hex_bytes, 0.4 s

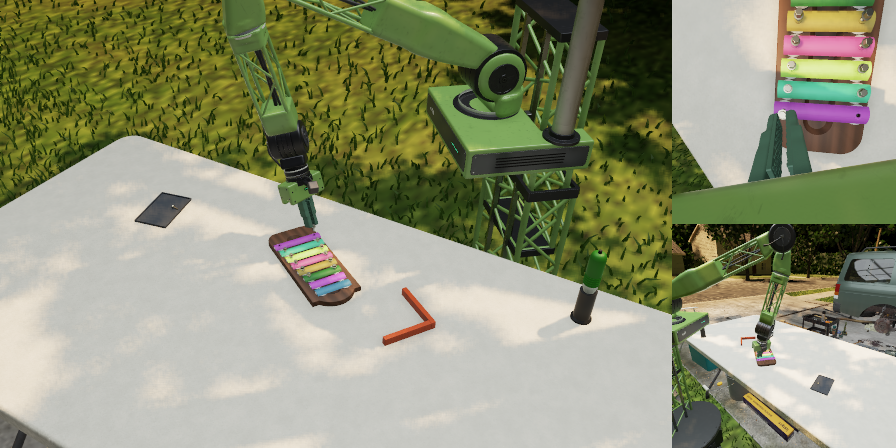R -53 1079 1463, 25 94 -25, -71 0 -70, 8. Base. Camera 1123, 1 59 81, 100 -1 0

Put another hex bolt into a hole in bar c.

808803811800800800FFC800800800
